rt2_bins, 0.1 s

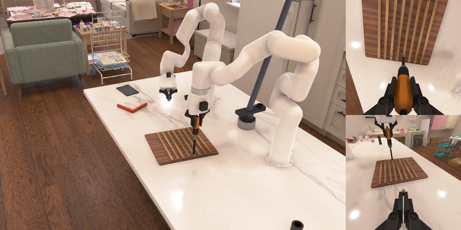R 351 -283 892, 35 86 -36, 93 -38 0, 2. L 413 121 958, 2 0 -100, -100 0 -2, 27. Camera 1141 1253 1740, -41 -77 -49, -89 46 2

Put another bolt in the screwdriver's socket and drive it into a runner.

0 130 130 127 128 128 132 255 129 127 130 128 128 128 252
